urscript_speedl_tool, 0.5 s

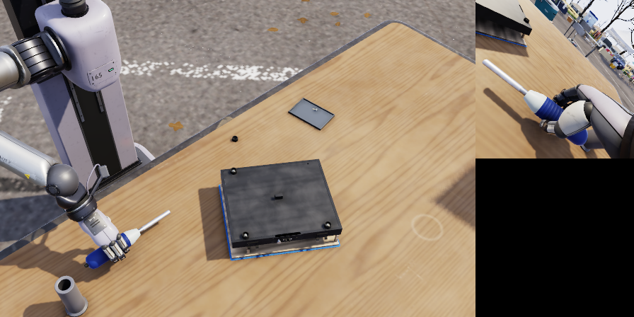R -259 976 565, 11 99 11, 65 1 -76, 30, tips 12 20 104, 17 62 105, 3 63 105, -11 64 102. Base. Camera 1788, 1 77 64, 100 -1 0

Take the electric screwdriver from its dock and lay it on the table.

speedl(in_tool([0.000, 0.000, 0.000, 0.00, 0.00, 0.00]), a=5)
rq_move(206)
set_thumb([0.000, 0.000, 0.000])
set_index([0.000, 0.000, 0.000])
set_middle([0.000, 0.000, 0.000])
set_ring([0.000, 0.002, 0.001])
set_base([0.000, 0.000, 0.000])
